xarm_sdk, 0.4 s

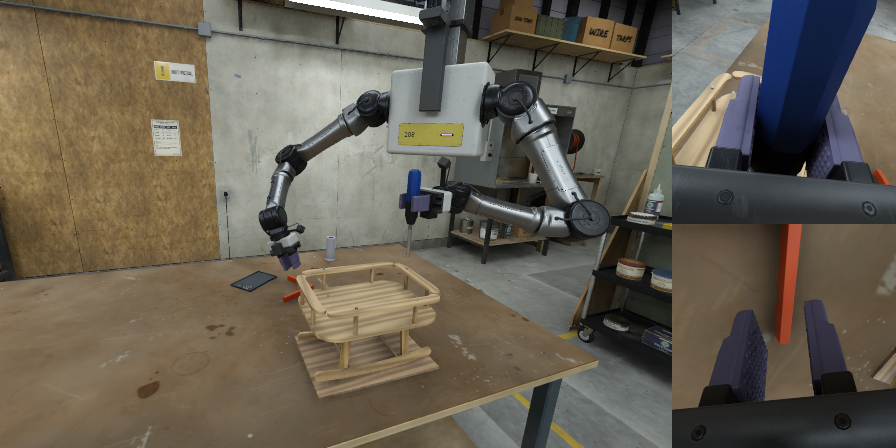R 373 -345 105, -15 33 -93, -11 93 34, 28. L 388 57 375, 91 -42 -1, -42 -91 0, 32. Base. Camera 1154 319 519, -82 -51 -25, -54 84 3
right.set_servo_cartesian([373.2, -345.0, 105.5, 159.7, -5.9, -171.0])
right.set_gripper_position(253)
left.set_servo_cartesian([388.3, 57.2, 374.9, 177.4, -89.5, -22.5])
left.set_gripper_position(287)
base.move(0.0, 0.0, 0.0)

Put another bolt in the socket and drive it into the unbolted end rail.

right.set_servo_cartesian([400.7, -427.2, 69.1, 171.9, -6.5, -162.0])
left.set_servo_cartesian([388.7, 57.4, 375.7, 177.7, -89.6, -22.8])
left.set_gripper_position(180)
base.move(0.0, -0.1, 0.0)
